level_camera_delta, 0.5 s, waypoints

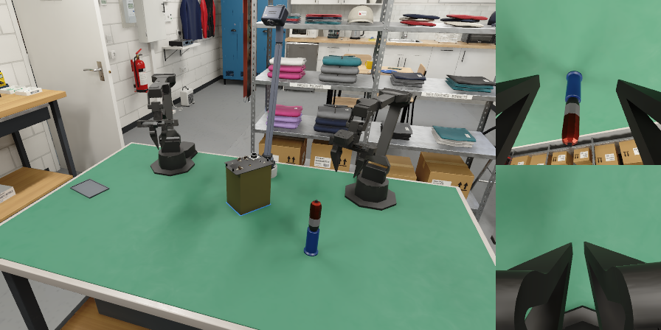R -337 506 1151, 3 96 -26, -99 -1 -15, 9. L 327 510 957, -17 97 -19, 75 0 -66, 62. Camera 1507, 0 45 89, 100 0 0

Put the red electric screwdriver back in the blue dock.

done
